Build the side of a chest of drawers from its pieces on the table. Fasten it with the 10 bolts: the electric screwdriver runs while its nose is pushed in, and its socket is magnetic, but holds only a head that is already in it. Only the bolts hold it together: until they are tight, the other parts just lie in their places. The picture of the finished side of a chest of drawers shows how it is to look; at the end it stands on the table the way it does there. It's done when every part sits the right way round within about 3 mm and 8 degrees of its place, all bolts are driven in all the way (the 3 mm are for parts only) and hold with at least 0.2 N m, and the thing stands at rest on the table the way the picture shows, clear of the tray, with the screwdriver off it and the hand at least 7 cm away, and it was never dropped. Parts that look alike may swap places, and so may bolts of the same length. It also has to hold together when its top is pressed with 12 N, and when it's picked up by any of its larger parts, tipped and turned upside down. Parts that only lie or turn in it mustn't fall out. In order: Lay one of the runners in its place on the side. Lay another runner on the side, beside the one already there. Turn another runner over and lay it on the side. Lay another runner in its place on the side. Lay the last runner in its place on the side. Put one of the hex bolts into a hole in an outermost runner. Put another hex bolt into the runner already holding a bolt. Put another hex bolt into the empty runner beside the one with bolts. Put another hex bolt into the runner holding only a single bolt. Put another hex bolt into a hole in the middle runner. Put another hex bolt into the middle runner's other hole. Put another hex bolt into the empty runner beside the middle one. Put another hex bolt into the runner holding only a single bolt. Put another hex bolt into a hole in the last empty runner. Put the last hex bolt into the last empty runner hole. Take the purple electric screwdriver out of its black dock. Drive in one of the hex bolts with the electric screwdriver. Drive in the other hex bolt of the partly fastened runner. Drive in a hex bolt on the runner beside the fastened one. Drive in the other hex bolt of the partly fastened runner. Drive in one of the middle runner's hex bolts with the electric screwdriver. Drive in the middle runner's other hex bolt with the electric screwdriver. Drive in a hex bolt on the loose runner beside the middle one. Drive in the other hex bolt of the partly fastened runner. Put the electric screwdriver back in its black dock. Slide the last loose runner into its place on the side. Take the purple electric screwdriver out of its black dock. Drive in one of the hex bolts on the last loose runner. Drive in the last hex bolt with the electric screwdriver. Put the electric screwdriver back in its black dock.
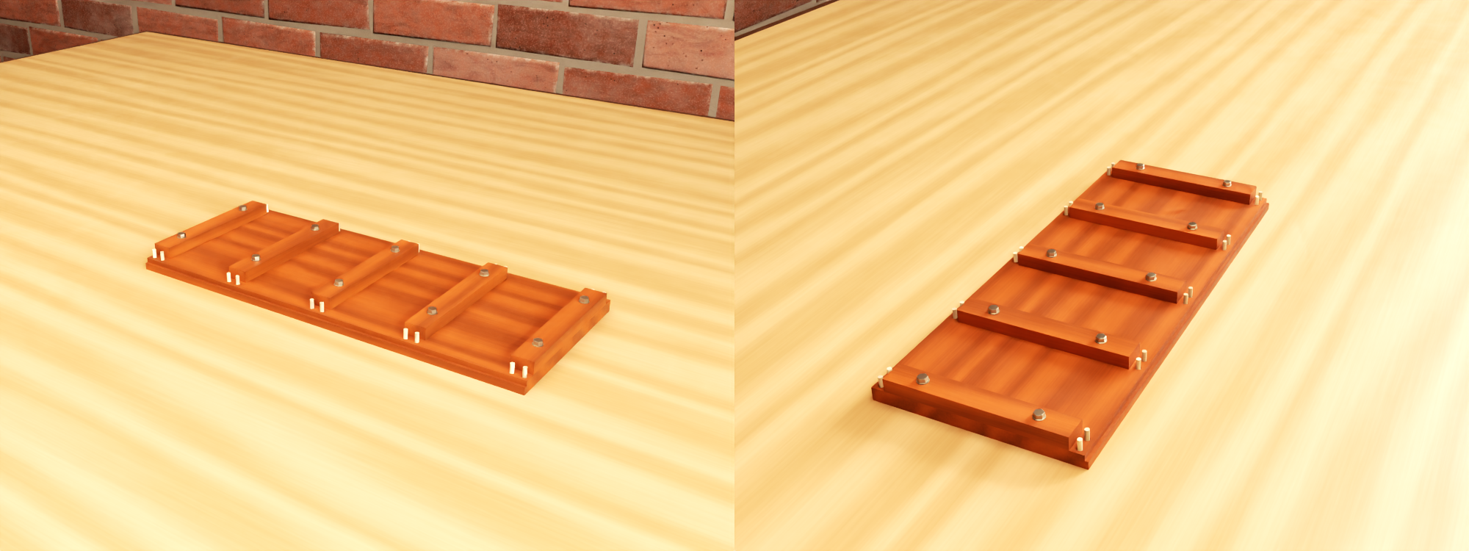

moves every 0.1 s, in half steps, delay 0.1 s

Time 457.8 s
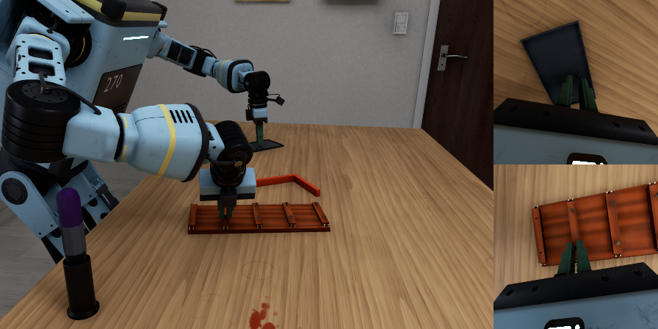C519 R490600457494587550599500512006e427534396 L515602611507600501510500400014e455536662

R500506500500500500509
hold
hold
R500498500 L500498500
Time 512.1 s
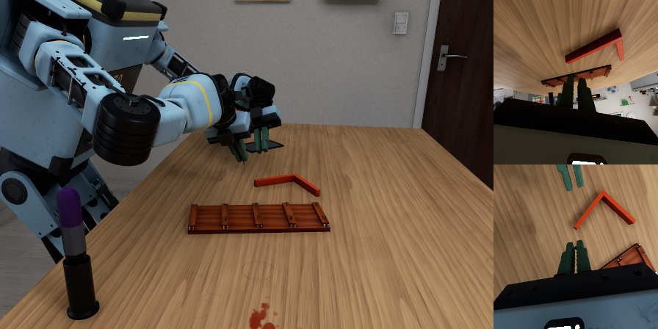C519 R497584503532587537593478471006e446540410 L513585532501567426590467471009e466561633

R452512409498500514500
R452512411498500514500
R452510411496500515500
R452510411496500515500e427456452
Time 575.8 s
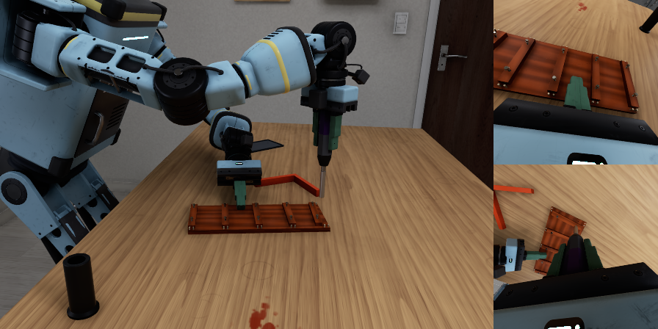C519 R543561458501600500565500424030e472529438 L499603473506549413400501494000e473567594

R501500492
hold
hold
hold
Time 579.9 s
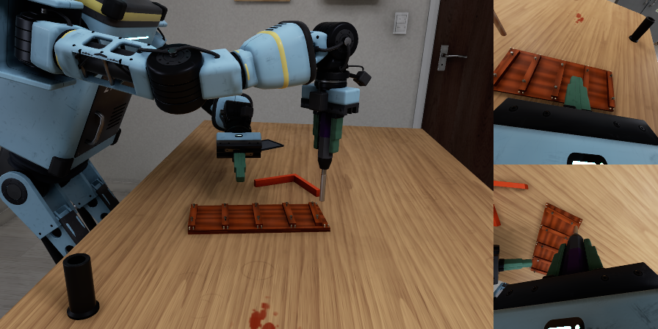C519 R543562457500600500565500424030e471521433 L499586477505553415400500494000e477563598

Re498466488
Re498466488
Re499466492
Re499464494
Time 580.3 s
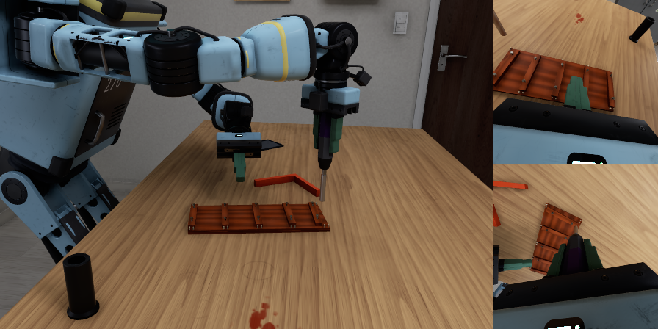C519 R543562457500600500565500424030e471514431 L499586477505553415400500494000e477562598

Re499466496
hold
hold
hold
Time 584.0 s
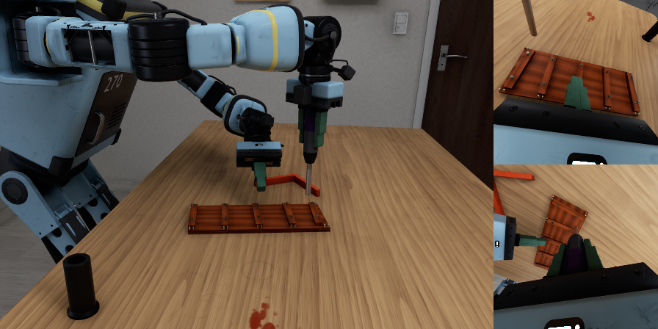C519 R531559460501600500565499424030e463509419 L515593475505553415400500494000e479559591

R401502525 L512532500
R403502525e460500458 L502524500
R403502525 L500514500
R402502523
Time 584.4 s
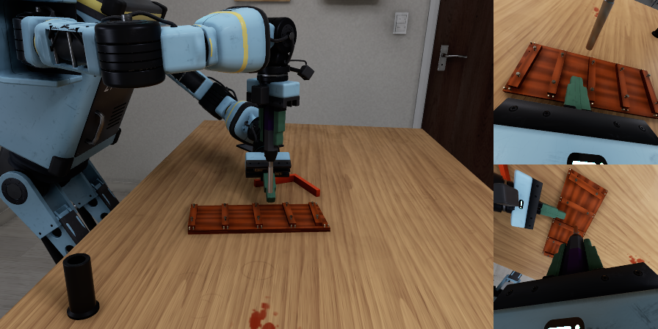C519 R510560465501600500565499424030e454510409 L517599475505553415400500494000e478561589

R402504523
R402504523e471498474
R405504524
R407504524
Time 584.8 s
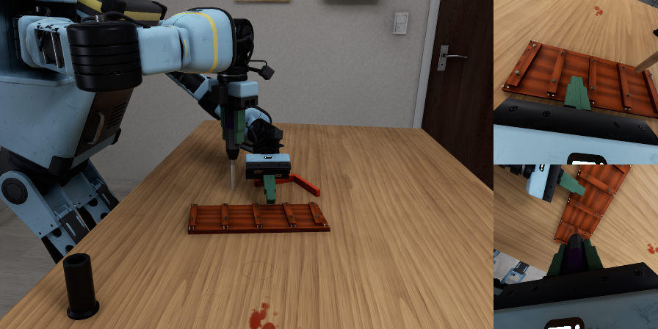C519 R489561470501600500565499424030e448511404 L517600475505553415400500494000e478561589

R421506522
R436512515
R461520509
R485528505
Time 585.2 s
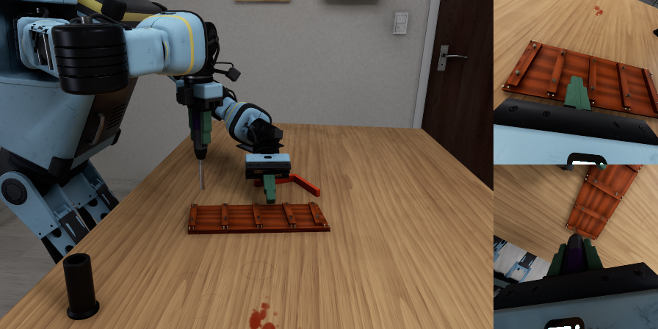C519 R473563474501600500566500424030e445513402 L517599475505553415400500494000e478561589

R496526503500500502500
R500516502
R500506500
hold
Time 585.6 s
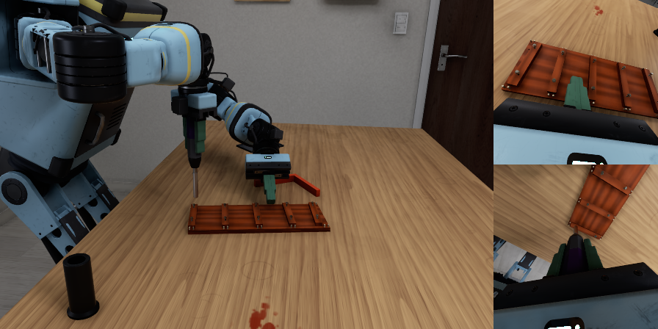C519 R473568474500600500566500424030e445515402 L517600475505553415400500494000e478561589

hold
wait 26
L500504500
L500510500
L500516500
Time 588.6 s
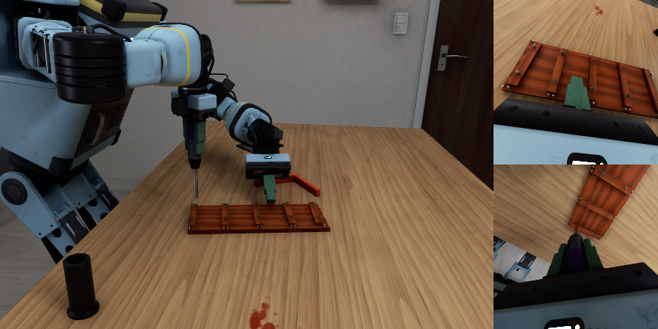C519 R473568474500600500566500424030e445515402 L517600475505553415400500494000e478562589

L502518500
L502518502
L500516500
L498520502
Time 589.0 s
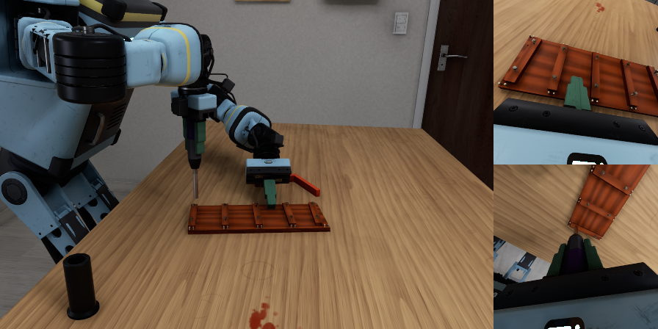C519 R472568474500600500566500424030e445515402 L517603475506552415400500494000e477563588

L498524502
L499528504
L499530504
hold
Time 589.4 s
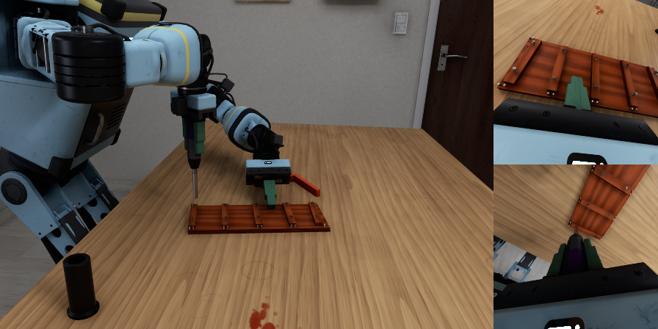C519 R472568474500600500566500424030e445515402 L517603475506550414400501494000e476563588

L499532504
hold
hold
hold
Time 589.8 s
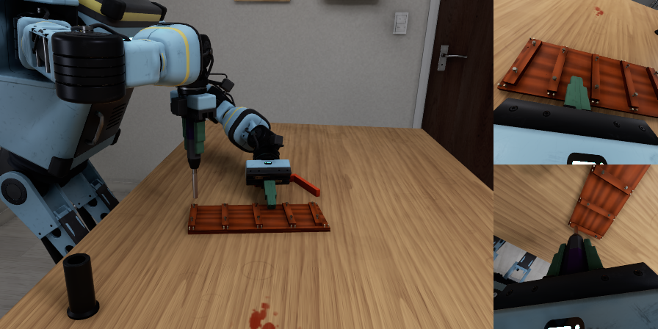C519 R472568474500600500566500424030e445515402 L518603474506550413400501493000e476563588

hold
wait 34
R501504496
R499508494
R497508492
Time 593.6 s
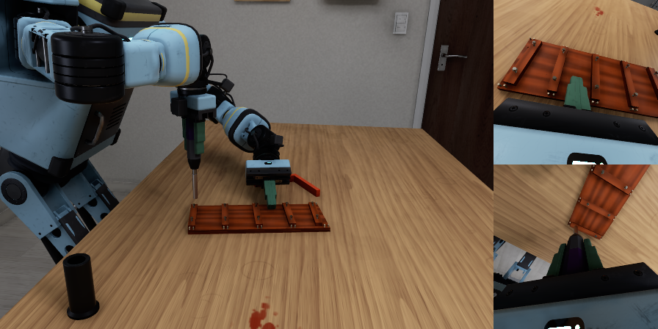C519 R472569474500600500566500424030e444515402 L518603474506550413400501493000e476563588

R497508492
R499510496
R500510498
R502510500
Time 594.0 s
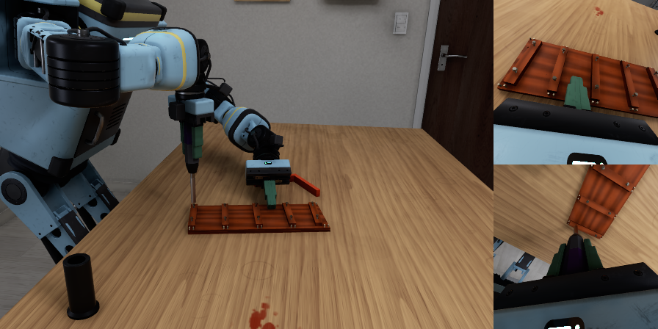C519 R471571473500600500566500424030e443516401 L518603474506550413400501493000e476563588

R502510500
R504510499
R502510500
hold
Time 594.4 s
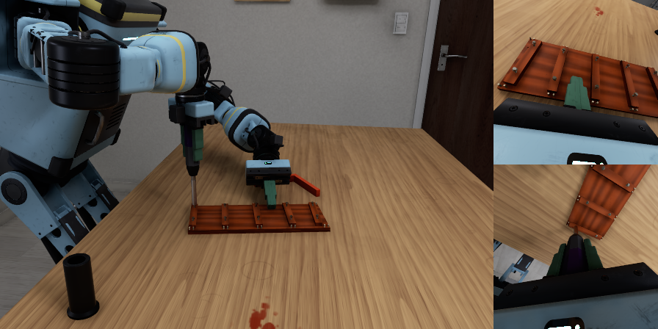C519 R472572473501600500566499424030e443517401 L518603474506550413400501493000e476563588

R498508498
R502508500
R502508500
hold
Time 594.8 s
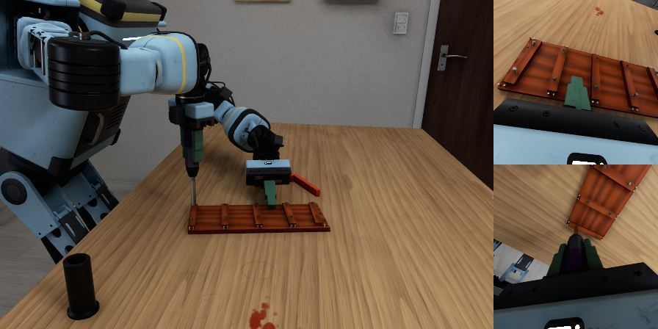C519 R471573473500600500565500424030e443517401 L518603474506550413400501493000e476563588

R502508500
hold
R502508500
R502508500
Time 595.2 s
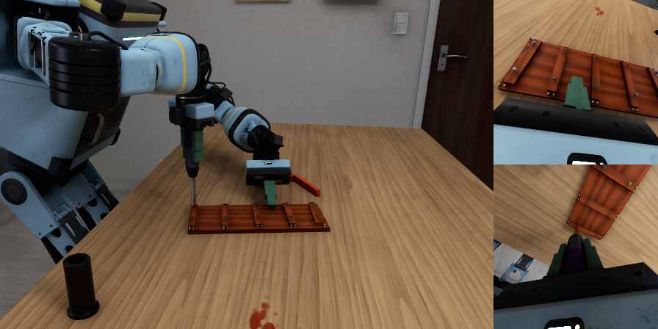C519 R471573473500600500566500424030e443517401 L518603474506550413400501493000e476563588

hold
R500510500
hold
hold
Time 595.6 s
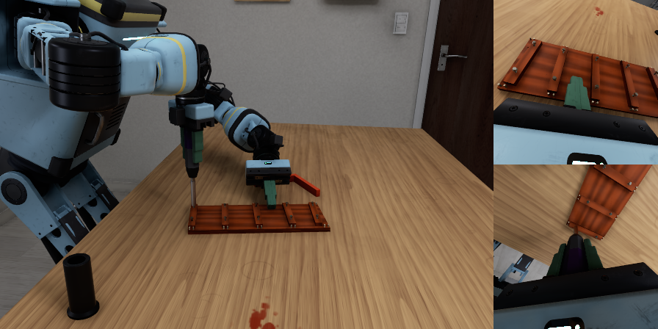C519 R471573473501600500566499424030e443517401 L518603474506550413400501493000e476563588

hold
R502508498
hold
R502510500
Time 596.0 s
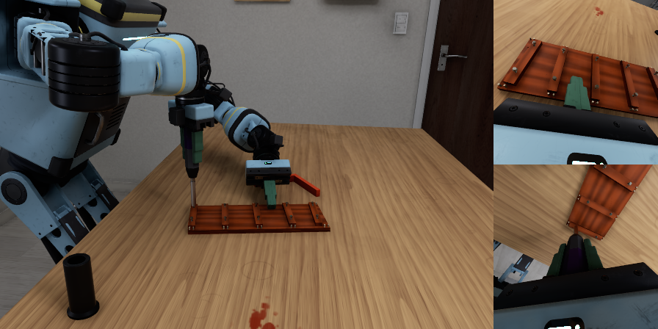C519 R471573473501600500566500424030e443517401 L518603474506550413400501493000e476563588

hold
hold
hold
hold
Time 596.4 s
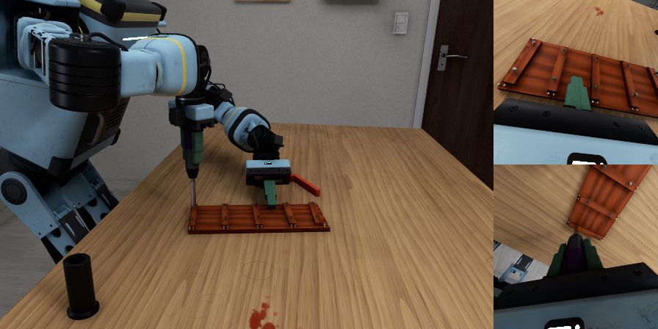C519 R471574473500600500566500424030e443518401 L518603474506550413400501493000e476563588

hold
hold
R502510498
hold
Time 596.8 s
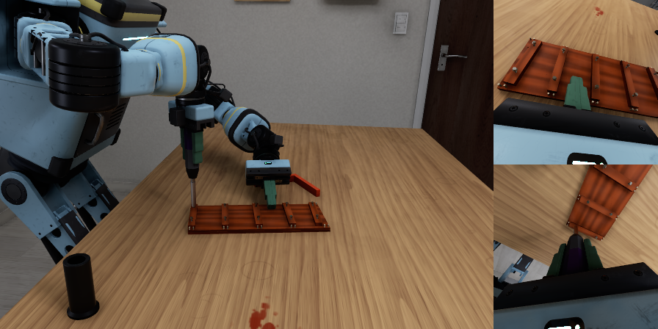C519 R471574473500600500566500424030e443518401 L518603474506550413400501493000e476563588

hold
hold
hold
hold
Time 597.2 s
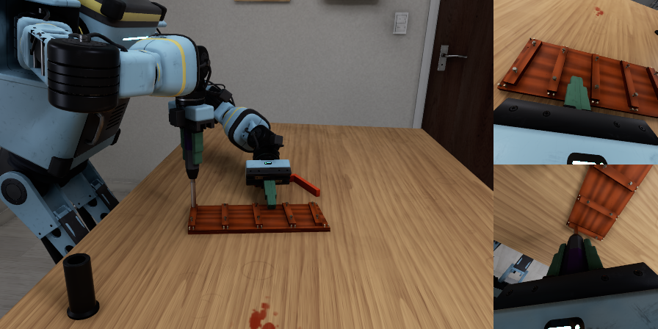C519 R471574473500600500566500424030e443518401 L518603474506550413400501493000e476563588

R502510500
hold
hold
hold
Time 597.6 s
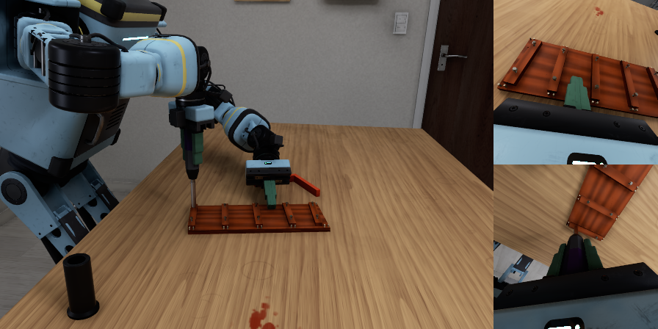C519 R471574473500600500566500424030e443518401 L518603474506550413400501493000e476563588

hold
hold
hold
R500510500
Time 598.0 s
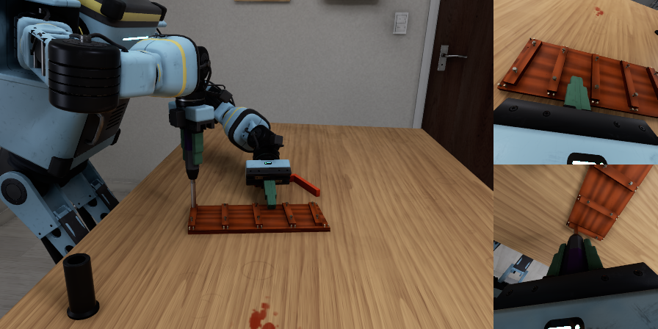C519 R471574473500600500566500424030e443518401 L518603474506550413400501493000e476563588

hold
hold
hold
hold
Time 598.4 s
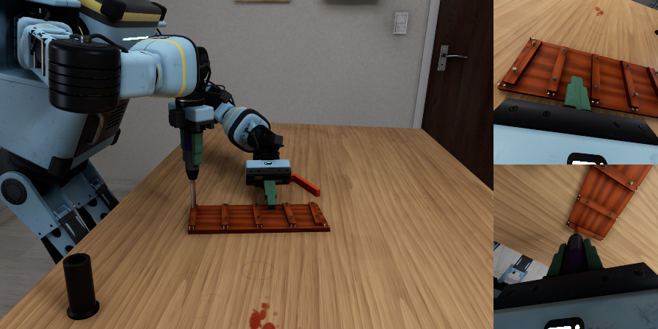C519 R471574473501600500566499424030e443518401 L518603474506550413400501493000e476563588

hold
R502510498
hold
hold
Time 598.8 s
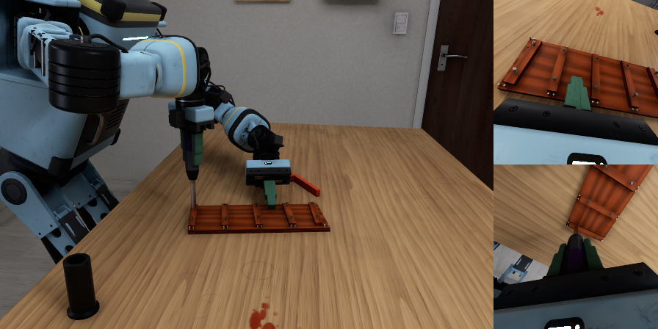C519 R471575473500600500566500425030e443518401 L518603474506550413400501493000e476563588

hold
hold
R502510500
hold
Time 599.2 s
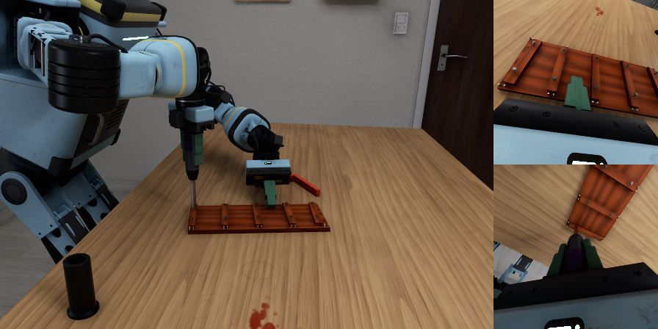C519 R471575473500600500566500424030e443518401 L518603474506550413400501493000e476563588

hold
hold
hold
Re464686537
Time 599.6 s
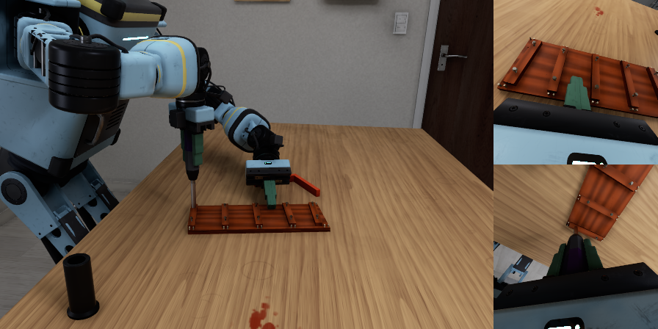C519 R471575473500600500566500424030e443518401 L517603474506550413400501493000e476563588

hold
hold
hold
hold
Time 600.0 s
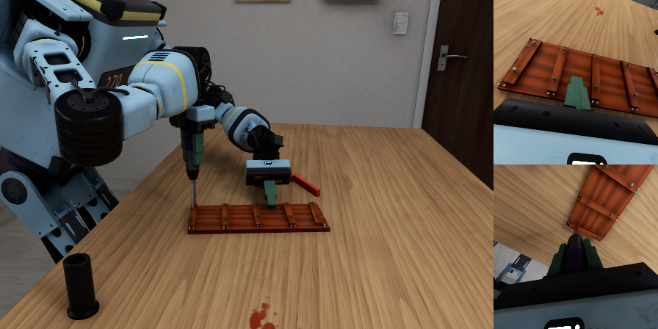C519 R471575473501600500567499425029e439541406 L517603474506550413400501493000e476563587

hold
hold
hold
hold
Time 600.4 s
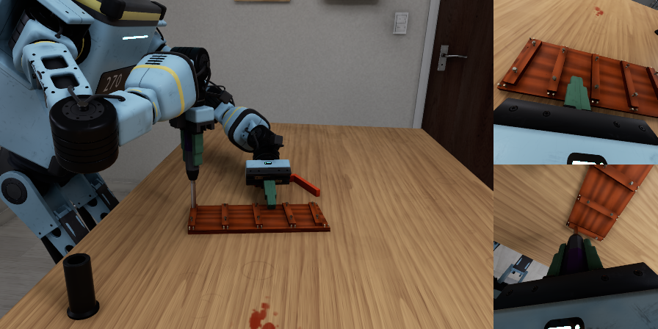C519 R471575473500600500566500424029e439541406 L517603474506550413400501493000e476563587

R502504500
R502496500e503488495
R502490498
R500484498e507476491
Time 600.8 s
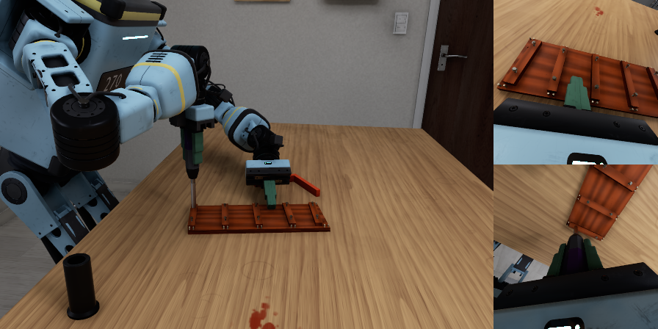C519 R471574473500600500565500424029e440539405 L517603474506550413400501493000e476563587

R500478498
R502478498e507474495
R506486487e498468486
R507490472
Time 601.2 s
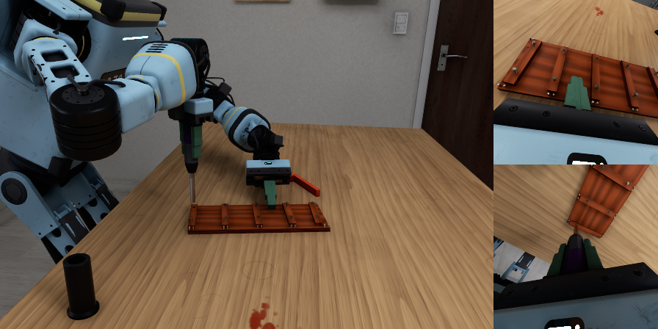C519 R471570472500600500566500424029e441533403 L518603474506550413400501493000e476563587

R510492452
R511492435
R512494437
R510496452
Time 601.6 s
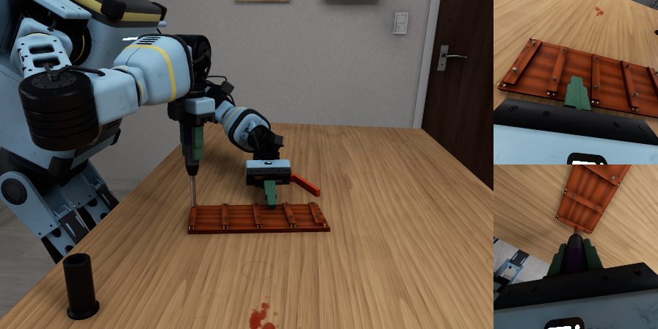C519 R473568460500600500565500424029e431529397 L518603474506550413400501493000e476563588

R508500474
R504504489
hold
hold
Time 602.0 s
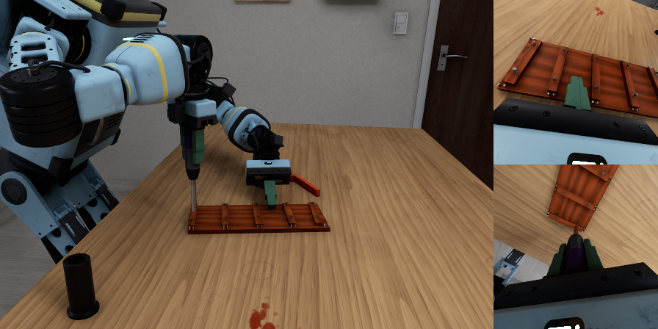C519 R473568457500600500566500424029e429528395 L518603474506550413400501493000e476563588

hold
hold
hold
hold
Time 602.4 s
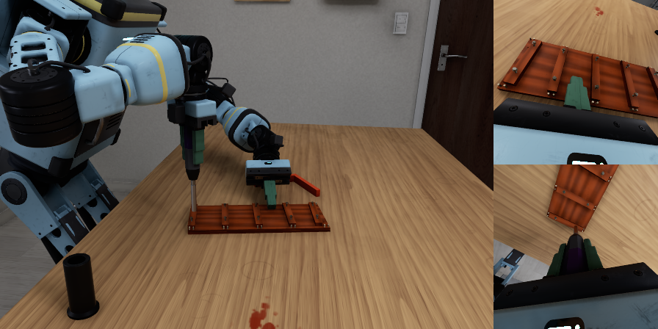C519 R473568457500600500565500424029e429528395 L518603474506550413400501493000e476563588

hold
hold
hold
hold
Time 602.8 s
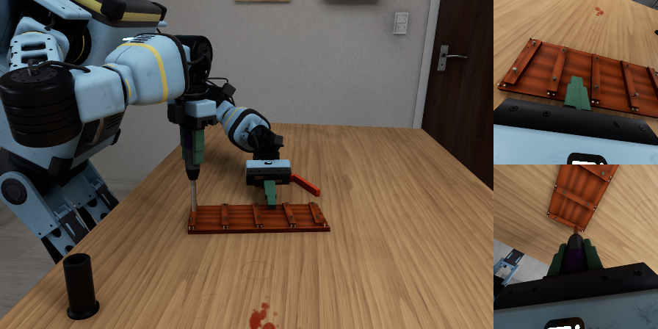C519 R473568457500600500565500424029e429528395 L518603474506550413400501493000e476563588

hold
hold
hold
hold
